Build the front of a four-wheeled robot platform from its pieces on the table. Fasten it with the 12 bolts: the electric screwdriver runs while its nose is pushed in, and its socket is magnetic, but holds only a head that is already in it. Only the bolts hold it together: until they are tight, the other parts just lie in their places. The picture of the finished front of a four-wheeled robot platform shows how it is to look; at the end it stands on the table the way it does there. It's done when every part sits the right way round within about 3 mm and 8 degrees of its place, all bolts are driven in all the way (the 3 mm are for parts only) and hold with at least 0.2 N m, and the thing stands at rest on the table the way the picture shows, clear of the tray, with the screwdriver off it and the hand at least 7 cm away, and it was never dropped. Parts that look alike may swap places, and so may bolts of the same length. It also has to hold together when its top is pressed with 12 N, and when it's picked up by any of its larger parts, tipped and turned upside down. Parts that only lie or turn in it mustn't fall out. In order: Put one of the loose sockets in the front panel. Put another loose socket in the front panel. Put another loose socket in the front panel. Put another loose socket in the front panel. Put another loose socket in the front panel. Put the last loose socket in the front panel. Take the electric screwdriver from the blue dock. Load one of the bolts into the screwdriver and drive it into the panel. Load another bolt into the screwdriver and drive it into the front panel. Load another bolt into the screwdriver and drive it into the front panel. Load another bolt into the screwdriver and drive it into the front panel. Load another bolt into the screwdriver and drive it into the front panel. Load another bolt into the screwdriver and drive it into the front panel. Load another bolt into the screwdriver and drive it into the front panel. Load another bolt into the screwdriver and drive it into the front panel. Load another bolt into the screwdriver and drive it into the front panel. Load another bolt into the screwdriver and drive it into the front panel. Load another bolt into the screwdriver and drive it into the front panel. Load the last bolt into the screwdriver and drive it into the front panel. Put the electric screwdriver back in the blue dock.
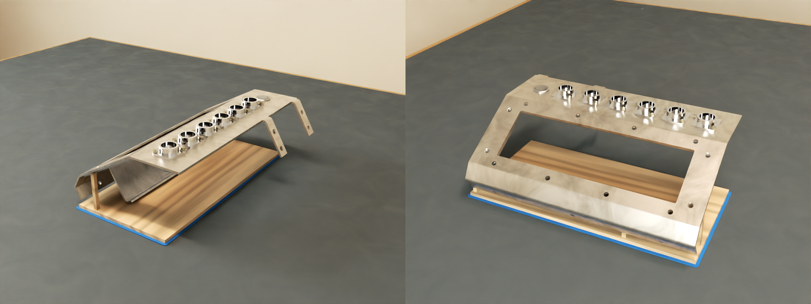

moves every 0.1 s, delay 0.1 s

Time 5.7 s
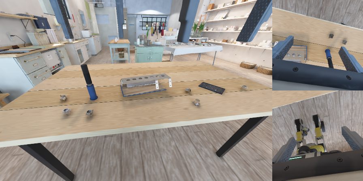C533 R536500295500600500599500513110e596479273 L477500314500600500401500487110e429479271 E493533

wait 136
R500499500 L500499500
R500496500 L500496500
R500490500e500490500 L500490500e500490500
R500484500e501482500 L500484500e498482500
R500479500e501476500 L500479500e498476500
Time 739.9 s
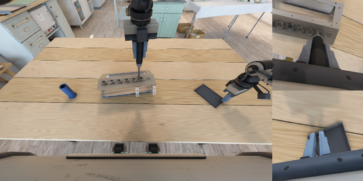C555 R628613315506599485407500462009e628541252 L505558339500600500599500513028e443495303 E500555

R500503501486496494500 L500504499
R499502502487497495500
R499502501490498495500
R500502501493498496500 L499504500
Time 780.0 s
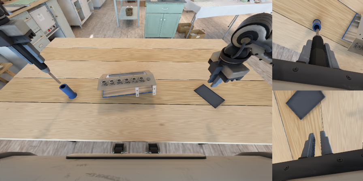C555 R586576316521598502509500400014e625538265 L404556325501600500597499524028e378508258 E500555

L499501500
L501499500
hold
hold
hold
L500499500
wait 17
L500504500
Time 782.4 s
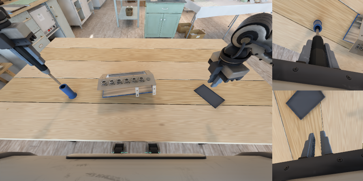C555 R586576316521598502509500400014e624538265 L403557325500600500597500524028e377509258 E500555

L500511500
L500515500
L500515500
L500517500
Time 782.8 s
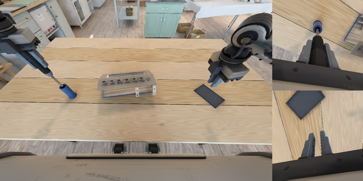C555 R586576316521598502509500400014e624538265 L403563326500600500597500524028e377510258 E500555

L500520499
L500526499
L500531500
L500530501e501503503
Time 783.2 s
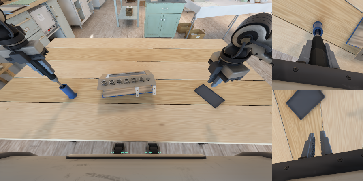C555 R586576316521598502509500400014e624538265 L403572326500600500597500524028e377512258 E500555

L500524501
L500516500
L500510499e499507501
L500508499
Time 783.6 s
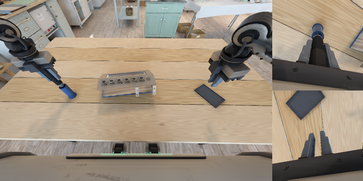C555 R586576316521598502509500400014e624538265 L403581326500600500597500524028e377513259 E500555

L500507500
L500505500
hold
hold
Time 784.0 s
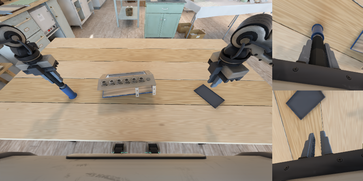C555 R586577316521598502509500400014e624538265 L403585326501600501597499524028e377516259 E500555

hold
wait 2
L499500499500499501522
hold
L500500500
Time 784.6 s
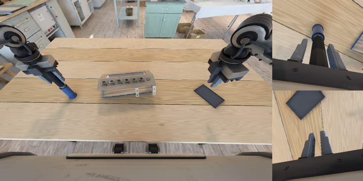C555 R586576316521598502509500400014e624538265 L403585326500600501597500525050e377516259 E500555

hold
L501497500
L501490500
L501481500
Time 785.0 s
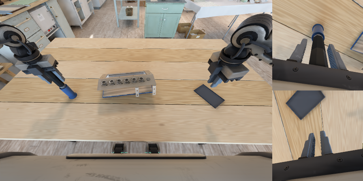C555 R586576316521598502509500400014e624538265 L403584326500600501597500525050e377516259 E500555

L501472499
L501464498
L502457498
L506456495
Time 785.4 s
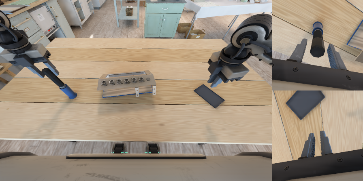C555 R586577316521598502509500400014e624538265 L403571325500600501597500525050e376514258 E500555

L514463486
L520473478
L521481477
L519487481
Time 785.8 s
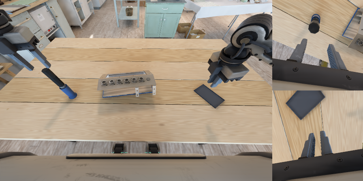C555 R586576316521598502509500400014e624538265 L410556319500600501597500525050e376512256 E500555

L514491486
L509494490
L504497495
L501499499
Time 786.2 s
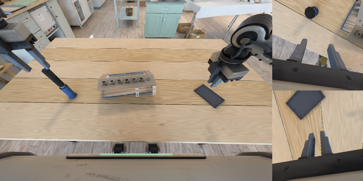C555 R586576316521598502509500400014e624538265 L415552313500600501597500525050e375512254 E500555

hold
hold
hold
hold
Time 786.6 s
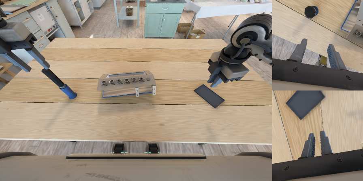C555 R586576316521598502509500400014e624538265 L415552313500600501597500525050e375512254 E500555

hold
hold
hold
hold
